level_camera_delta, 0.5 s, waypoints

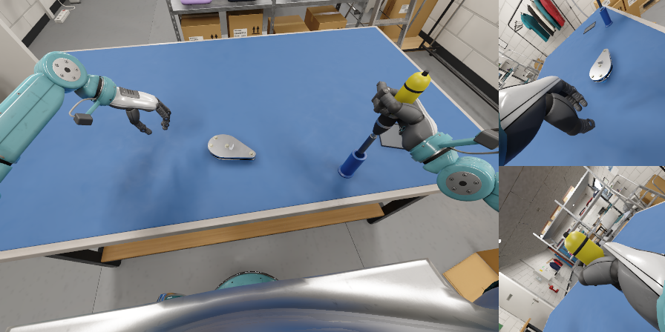R 237 270 334, -93 -12 36, 36 0 93, 0, tips 35 65 102, 20 37 70, 5 36 68. L -270 432 400, 1 100 0, -88 1 -48, 30, tips 15 -25 125, 21 -69 125, 4 -70 125. Base. Head -8 58. Camera 1295, 0 85 53, 100 0 0

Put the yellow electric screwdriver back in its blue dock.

R498541500499500497500t497506496i502510484m501510488 L500500500500500500501t500500500 B500500500
